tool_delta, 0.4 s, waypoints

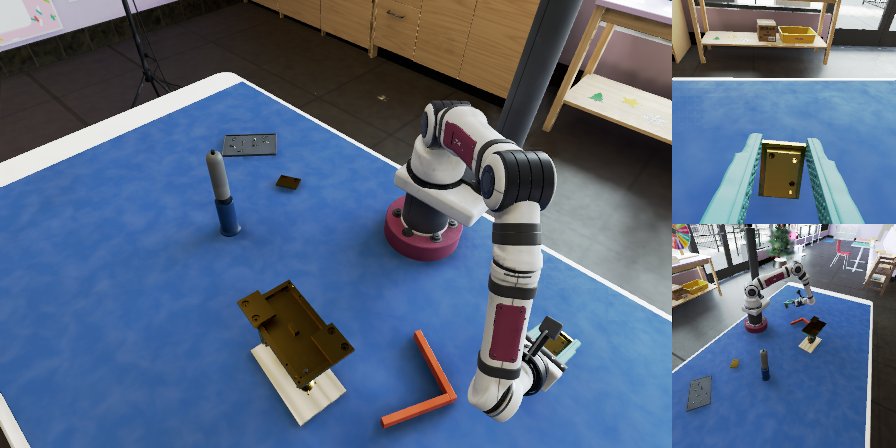R 401 657 366, 73 39 56, 61 1 -79, 37. Camera 724, 2 73 69, 100 -2 0

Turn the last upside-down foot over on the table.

R493500511501528497494
